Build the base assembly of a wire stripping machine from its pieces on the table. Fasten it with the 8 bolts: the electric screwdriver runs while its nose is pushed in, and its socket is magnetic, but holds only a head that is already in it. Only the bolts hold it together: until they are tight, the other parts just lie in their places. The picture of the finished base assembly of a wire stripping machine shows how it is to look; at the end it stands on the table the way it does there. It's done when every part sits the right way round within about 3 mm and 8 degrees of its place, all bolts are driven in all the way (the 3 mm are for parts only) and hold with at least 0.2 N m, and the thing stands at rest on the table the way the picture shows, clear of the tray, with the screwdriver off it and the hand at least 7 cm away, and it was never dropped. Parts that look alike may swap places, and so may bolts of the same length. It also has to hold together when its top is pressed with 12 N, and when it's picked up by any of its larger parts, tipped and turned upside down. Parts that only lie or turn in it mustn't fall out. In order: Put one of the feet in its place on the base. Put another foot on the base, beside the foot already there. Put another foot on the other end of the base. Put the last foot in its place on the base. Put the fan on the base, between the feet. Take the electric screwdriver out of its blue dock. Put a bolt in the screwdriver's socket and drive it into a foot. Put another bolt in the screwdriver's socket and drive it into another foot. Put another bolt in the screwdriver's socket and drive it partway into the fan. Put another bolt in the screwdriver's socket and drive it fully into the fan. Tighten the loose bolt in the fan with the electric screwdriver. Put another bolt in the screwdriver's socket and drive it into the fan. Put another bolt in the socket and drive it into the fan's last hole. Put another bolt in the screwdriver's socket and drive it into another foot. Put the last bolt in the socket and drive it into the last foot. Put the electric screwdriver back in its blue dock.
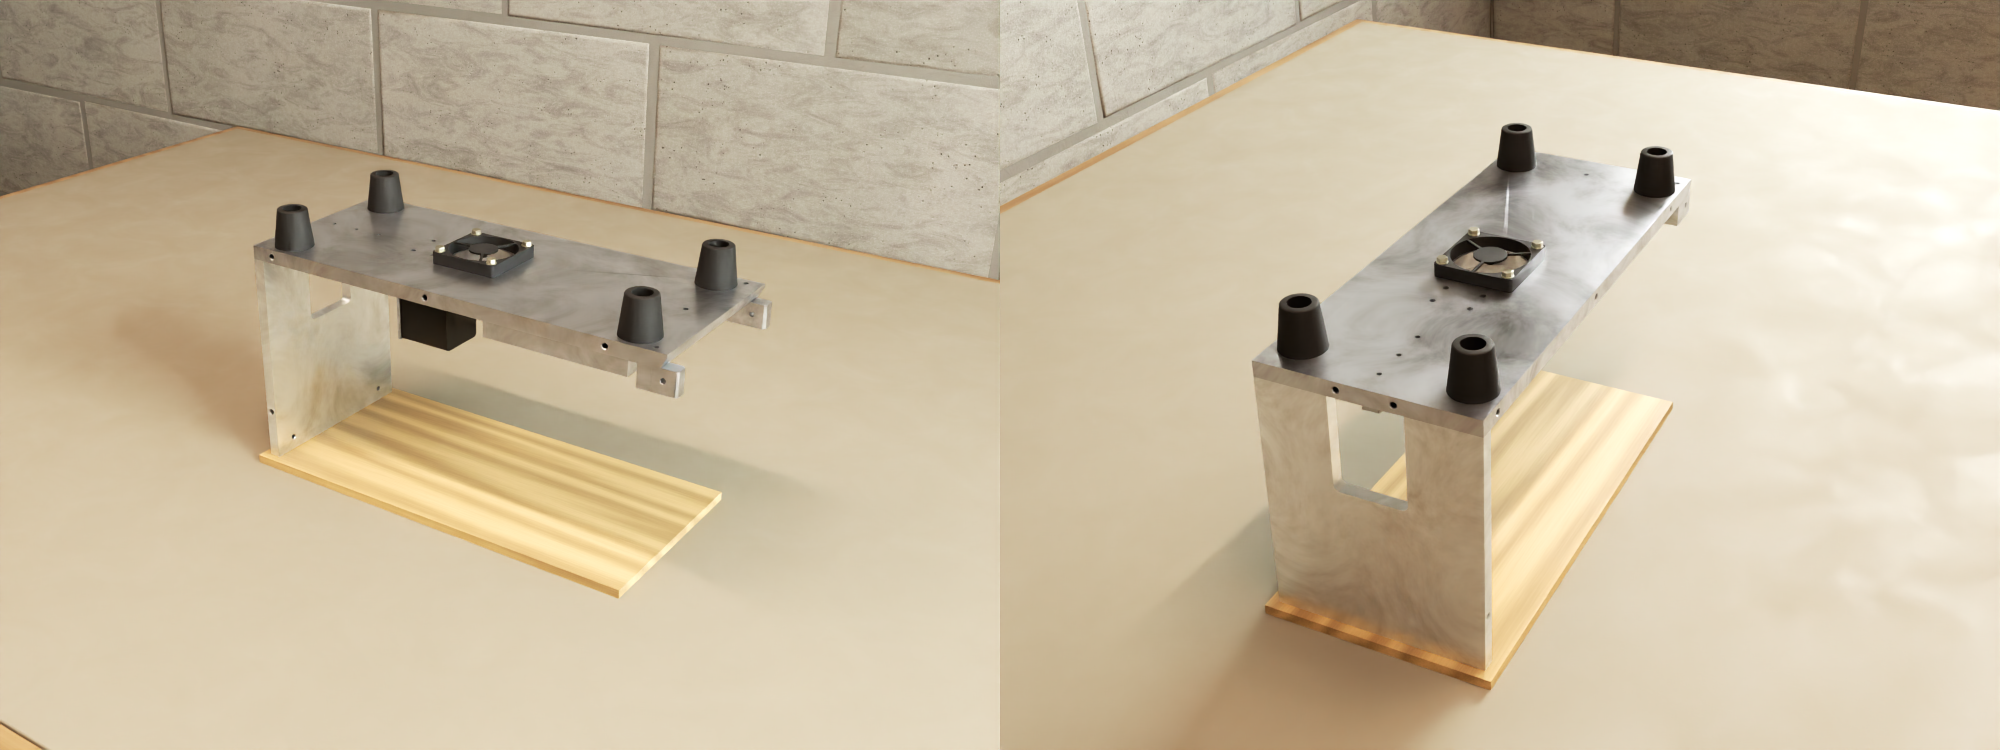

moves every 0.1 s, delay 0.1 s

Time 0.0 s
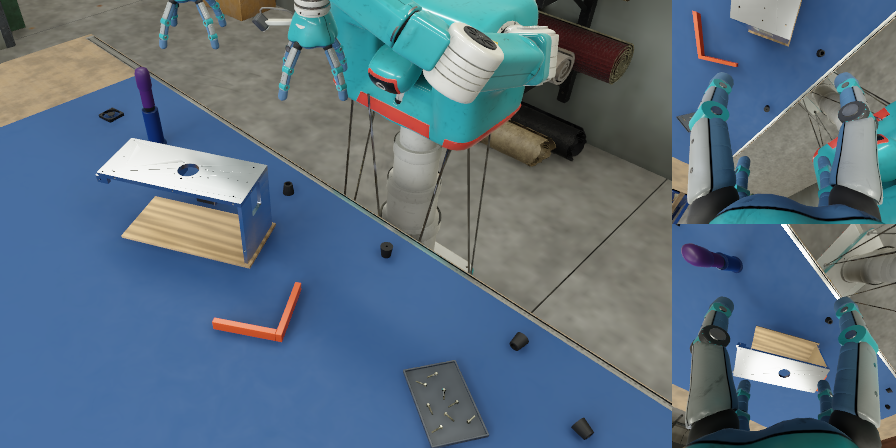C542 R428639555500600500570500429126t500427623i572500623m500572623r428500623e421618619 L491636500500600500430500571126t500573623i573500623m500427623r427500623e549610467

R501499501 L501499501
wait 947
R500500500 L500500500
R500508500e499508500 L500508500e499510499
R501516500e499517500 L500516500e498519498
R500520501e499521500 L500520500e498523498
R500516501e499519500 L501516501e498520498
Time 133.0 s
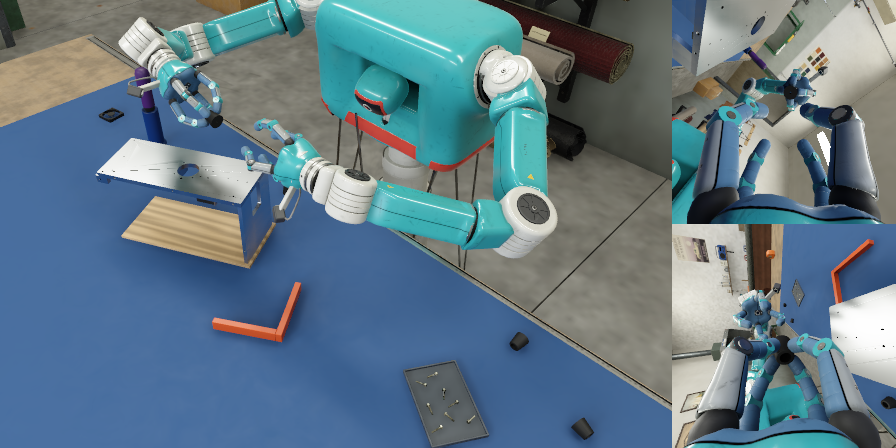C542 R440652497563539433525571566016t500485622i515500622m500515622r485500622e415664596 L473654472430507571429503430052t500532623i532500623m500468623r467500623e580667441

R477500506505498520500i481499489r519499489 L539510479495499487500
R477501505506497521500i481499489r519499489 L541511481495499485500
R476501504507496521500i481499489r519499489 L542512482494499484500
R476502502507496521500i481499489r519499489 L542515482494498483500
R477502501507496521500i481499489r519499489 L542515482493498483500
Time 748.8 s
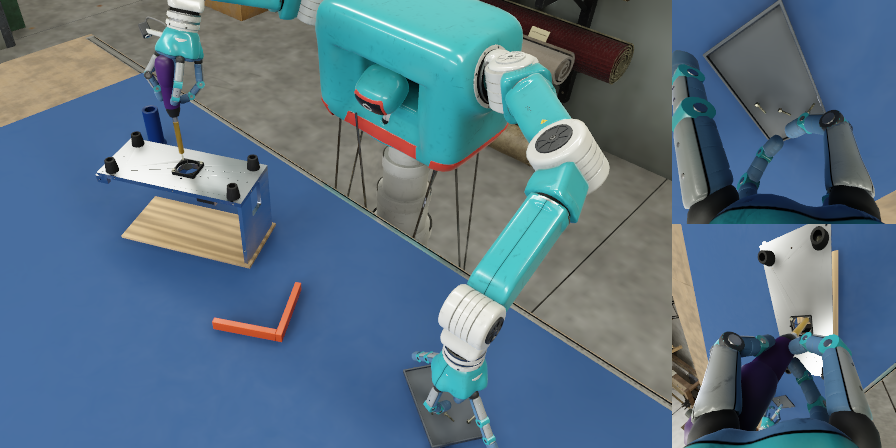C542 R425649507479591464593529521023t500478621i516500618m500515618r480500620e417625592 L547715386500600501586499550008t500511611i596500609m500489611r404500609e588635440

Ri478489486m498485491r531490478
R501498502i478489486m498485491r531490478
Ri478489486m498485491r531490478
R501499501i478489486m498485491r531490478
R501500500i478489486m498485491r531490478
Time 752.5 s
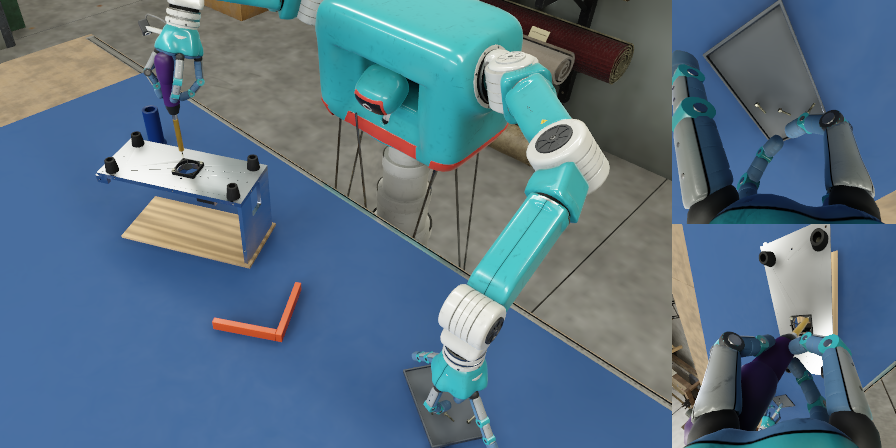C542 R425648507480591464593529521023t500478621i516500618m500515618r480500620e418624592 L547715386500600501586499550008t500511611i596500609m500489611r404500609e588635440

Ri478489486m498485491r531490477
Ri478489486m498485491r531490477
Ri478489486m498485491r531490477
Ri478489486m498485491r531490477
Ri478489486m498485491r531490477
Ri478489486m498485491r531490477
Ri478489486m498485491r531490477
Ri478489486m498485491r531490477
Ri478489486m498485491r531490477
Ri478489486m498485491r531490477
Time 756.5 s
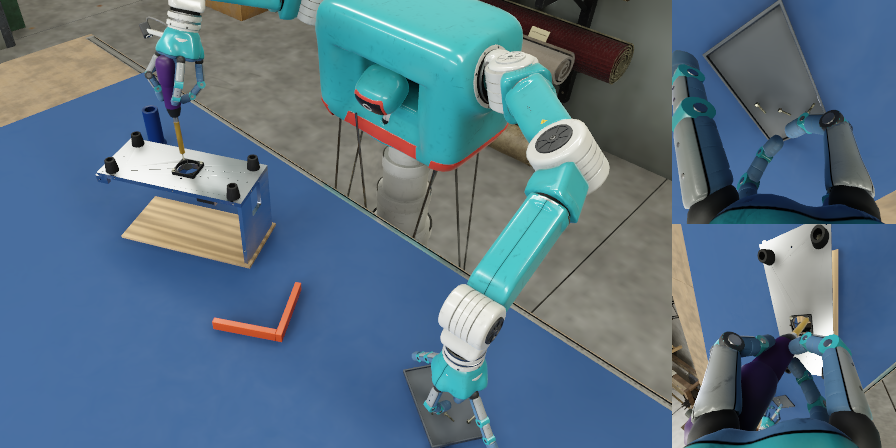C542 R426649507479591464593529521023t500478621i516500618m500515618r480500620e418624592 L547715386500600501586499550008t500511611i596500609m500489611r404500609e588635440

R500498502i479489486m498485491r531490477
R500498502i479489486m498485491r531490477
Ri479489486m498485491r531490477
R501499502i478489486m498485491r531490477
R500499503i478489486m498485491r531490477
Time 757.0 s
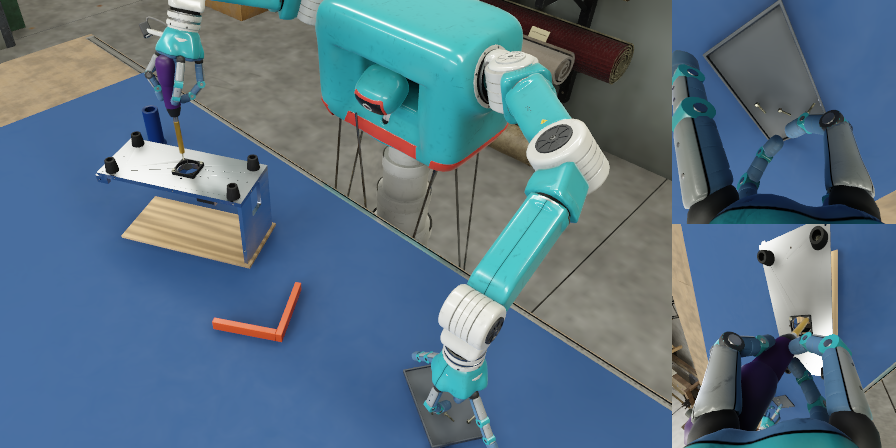C542 R426649507479591464593529520023t500478621i516500618m500515618r480500620e417625592 L547715386500600501586499550008t500511611i596500609m500489611r404500609e588635440

R500499502i479489486m498485491r531490477
R501499500i479489486m498485491r531490477
R502499499i479489486m498485491r531490477
R502499500i479489486m498485491r531490477
R501500501i478489486m498485491r531490477
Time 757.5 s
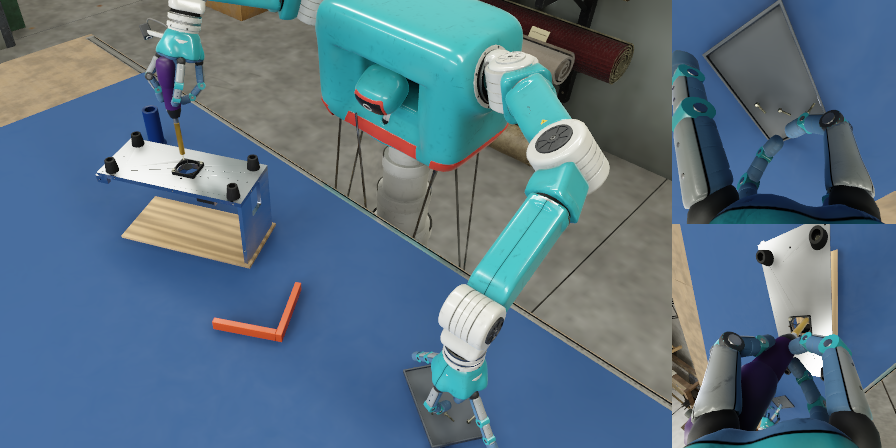C542 R426650507479591464593529521023t500478621i516500618m500515618r480500620e417625592 L547715386500600501586499550008t500511611i596500609m500489611r404500609e588635440

R501501501i478489486m498485491r531490477
R501501501i478489486m498485491r531490477
R501500501i478489486m498485491r531490477
Ri478489486m498485491r531490477
Ri478489486m498485491r531490477
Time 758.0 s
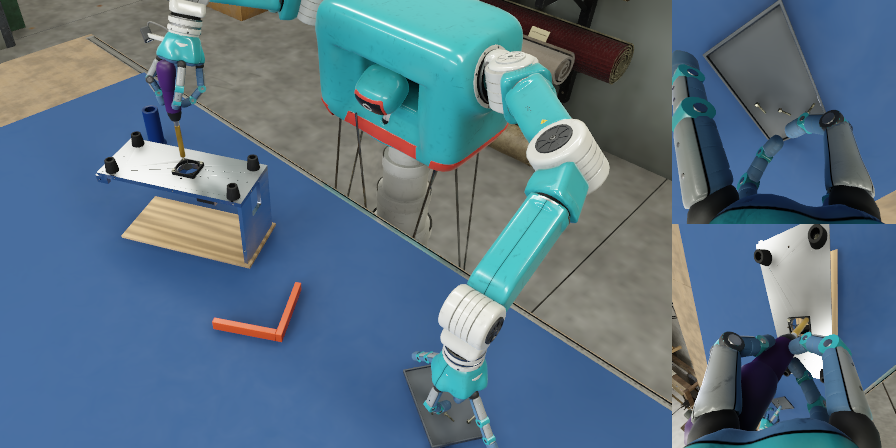C542 R426652507479591464593529521023t500478621i516500618m500515618r480500620e417626592 L547715386500600501586499550008t500511611i596500609m500489611r404500609e588635440

Ri478489486m498485491r531490477
Ri478489486m498485491r531490477
Ri478489486m498485491r531490477
Ri478489486m498485491r531490477
R501499501i478489486m498485491r531490477
R501502501i478489486m498485491r531490477
R501504501i479489486m498485491r531490477
R501505501i479489486m498485491r531490477
Ri479489486m498485491r531490477
R501504501i479489486m498485491r531490477
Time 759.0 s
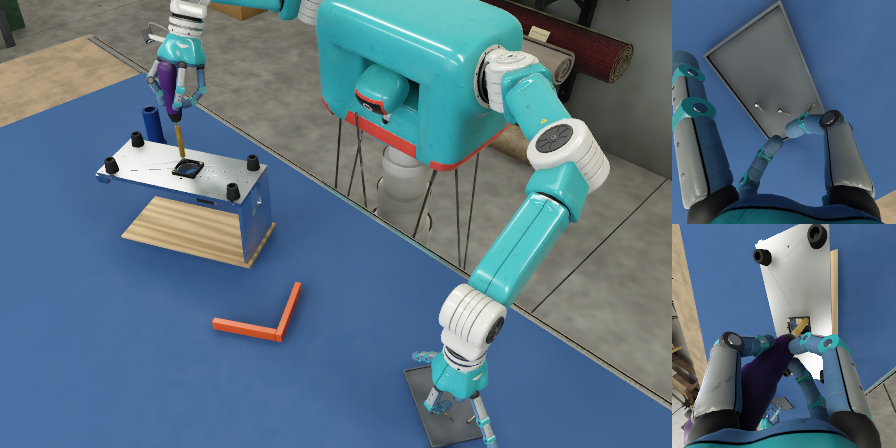C542 R426653507479591464593530520023t500478621i516500618m500515618r480500620e417626593 L547715386500600501586499550008t500511611i596500609m500489611r404500609e588635440

Ri479489486m498485491r531490477
R500504501i479489486m498485490r531490477
Ri479489487m498485491r531490478
R500504501i479489487m498485491r531490477
Ri479489487m498485491r531490477
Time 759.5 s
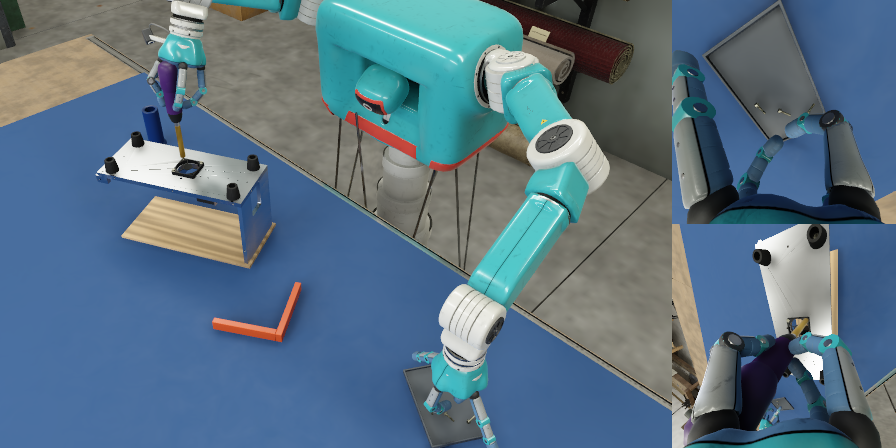C542 R426653507479591463593530520023t500478621i516500618m500515618r480500620e417626593 L547715386500600501586499550008t500511611i596500609m500489611r404500609e587635440

R501504501i479489487m498485491r531490477
Ri479489487m498485491r531490477
R502505500i479489487m498485491r531490477
Ri479489487m498485491r531490477
R501504499i479489487m498485491r531490477
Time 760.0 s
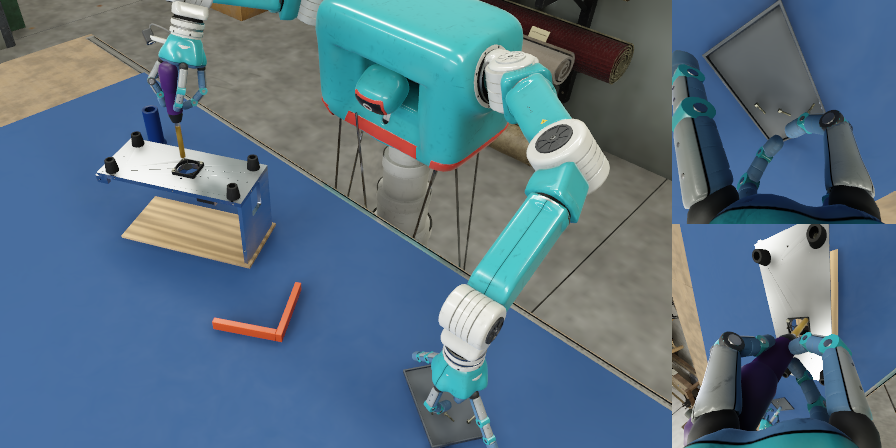C542 R426653507478590463593530520023t500478621i516500618m500515618r480500620e417627593 L547715386500600501586499550008t500511611i596500609m500489611r404500609e588635440

R500504499i479489487m498485491r531490477
Ri479489487m498485491r531490477
R500505500i479489487m498485491r531490477
R500505501i479489487m498485491r531490477
Ri479489487m498485491r531490477
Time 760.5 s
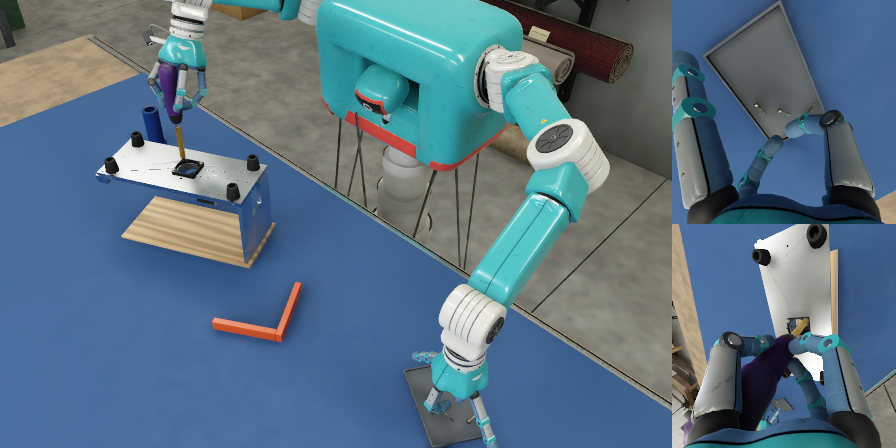C542 R426653507479591464593530520023t500478621i516500618m500515618r480500620e417627593 L547715386500600501586500550008t500511611i596500609m500489611r404500609e588635440

Ri479489487m498485491r531490477
Ri479489487m498485491r531490477
Ri479489487m498485491r531490477
R501505501i479489487m498485491r531490477
Ri479489487m498485491r531490477
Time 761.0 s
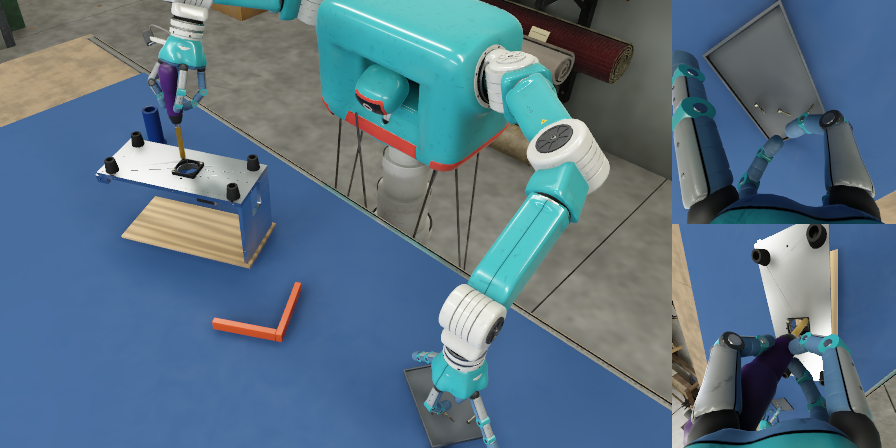C542 R426654507479591463593530520023t500478621i516500618m500515618r480500620e417627593 L547715386500600501586499550008t500511611i596500609m500489611r404500609e588635440

Ri479489487m498485491r531490477
R500505500i479489487m498485491r531490477
Ri479489487m498485491r531490477
Ri479489487m498485491r531490477
Ri479489487m498485491r531490477
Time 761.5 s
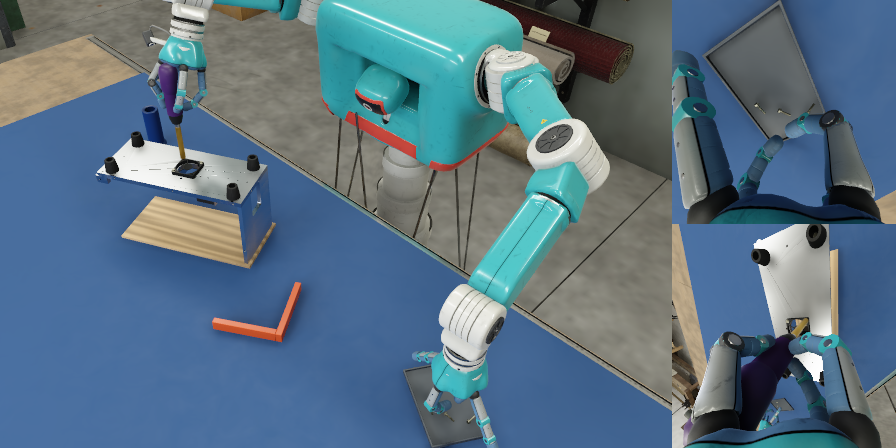C542 R426654507479591463593530520023t500478621i516500618m500515618r480500620e417627593 L547715386500600501586500550008t500511611i596500609m500489611r404500609e588635440

Ri479489487m498485491r531490477
Ri479489487m498485491r531490477
R501505501i479489487m498485491r531490477
Ri479489487m498485491r531490477
R500505500i479489487m498485491r531490477
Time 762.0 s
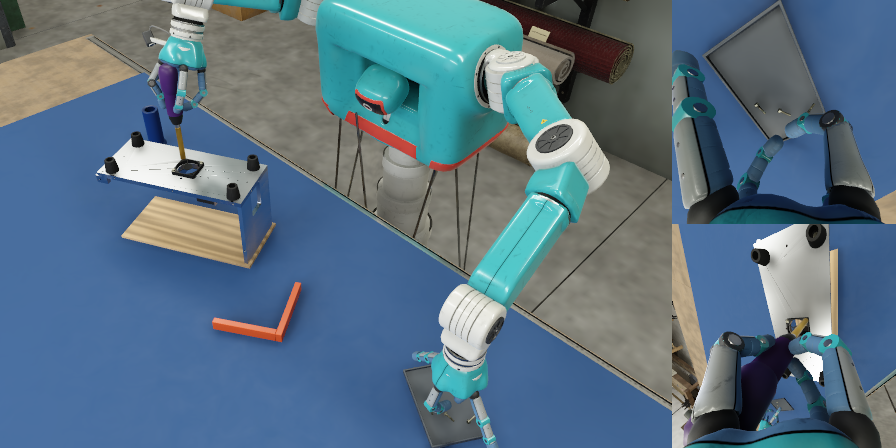C542 R426654507479591463593530520023t500478621i516500618m500515618r480500620e417627593 L547715386500600501586499550008t500511611i596500609m500489611r404500609e588635440

Ri479489487m498485491r531490477
Ri479489487m498485492r531490477
Ri479489487m498485492r531490477
Ri479489487m498485492r531490477
R501505501i479489487m498485492r531490477
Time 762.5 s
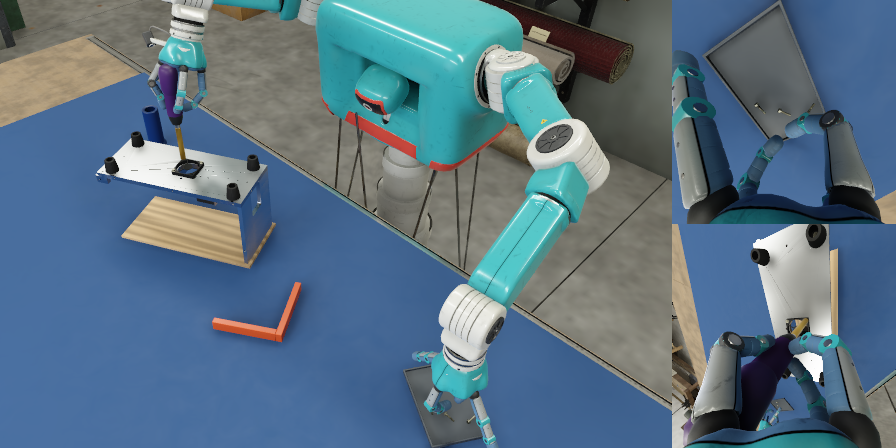C542 R426654507479591463593530520023t500478621i516500618m500515618r480500620e417627593 L547715386500600501586499550008t500511611i596500609m500489611r404500609e588635440

Ri479489487m498486492r531490477
Ri479489487m498486492r531490477
R500505500i479489487m498486492r531490477
Ri479489487m498486492r531490477
Ri479489487m498486492r531490477
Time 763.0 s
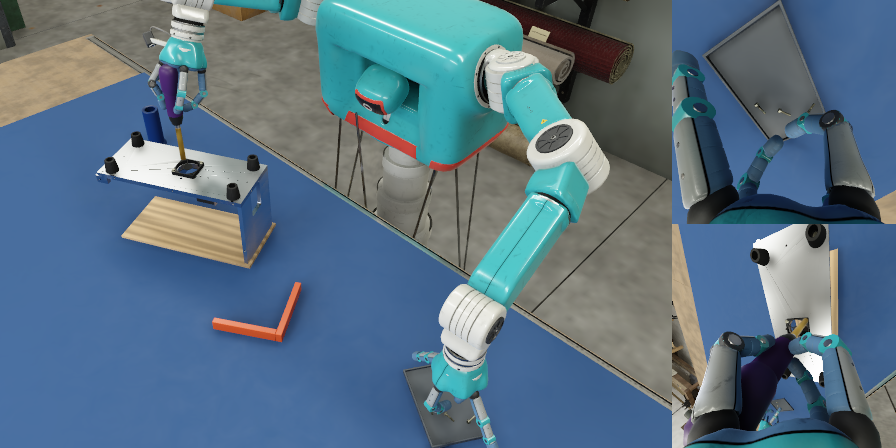C542 R426654507479591463593530520023t500478621i516500618m500515618r480500620e416627593 L547715386500600501586500550008t500511611i596500609m500489611r404500609e588635440

Ri479489487m498486492r531490477
Ri479489487m498486492r531490477
R501505501i479489487m497486492r531490477
R500505501501501499500i479489487m497486492r530490479
R500505501t500523486i479489487m497487492r531490477
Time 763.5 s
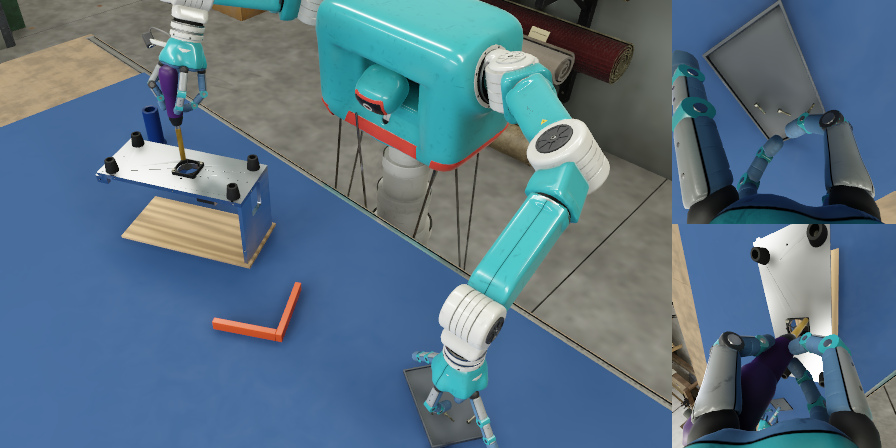C542 R426655507479591463593530521023t500478621i516500617m500514618r480500620e416627593 L547715386500600501586500550008t500511611i596500609m500489611r404500609e588635440

Ri479489487m497487492r531490477
Rt500525485i479489487m497487492r531490477
Rt500526483i479489487m497487492r531490477
Rt500525484i479489487m497487492r531490477
Rt500525485i479489487m497487493r531490477e498521492
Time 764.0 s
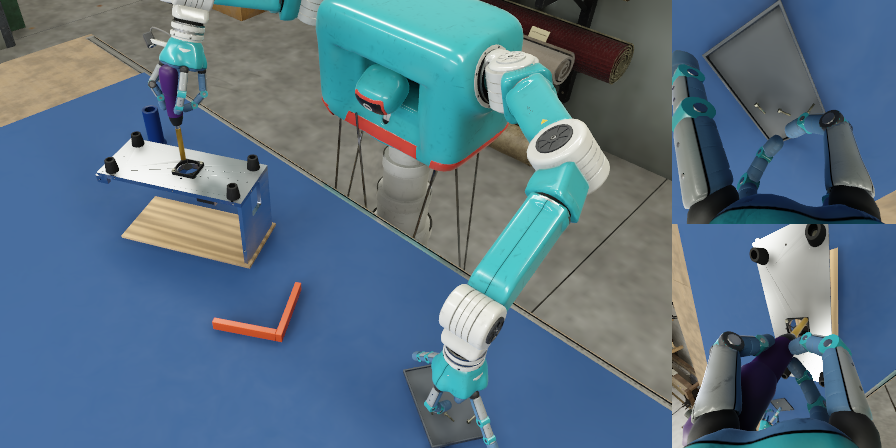C542 R426655507479591463593530520023t500478621i516500617m500514618r480500620e416627593 L547715386500600501586500550008t500511611i596500609m500489611r404500609e588635440

Ri479489487m497487493r531490477
Ri479489487m497487493r531490477
Rt500525484i479489487m497487493r531490477
Ri479489487m497487493r531490477
Ri479489487m497487493r531490477
